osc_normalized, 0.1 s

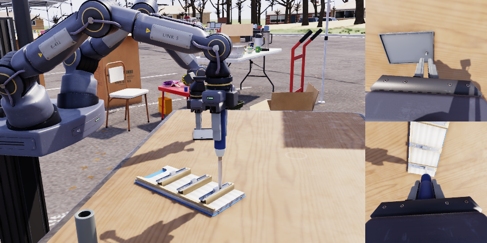R 670 -223 947, 1 -1 -100, 27 96 0, 30. L 522 283 814, 0 0 -100, 4 -100 0, 10. Base. Camera 775 -1106 1231, -22 94 -27, 98 22 -4

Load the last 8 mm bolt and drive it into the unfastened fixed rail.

[0.000, -0.002, 0.004, 0.000, 0.000, 0.000, 1.00, 0.000, 0.000, 0.000, 0.000, 0.000, 0.000, 0.82, 0.000, 0.000, 0.000]
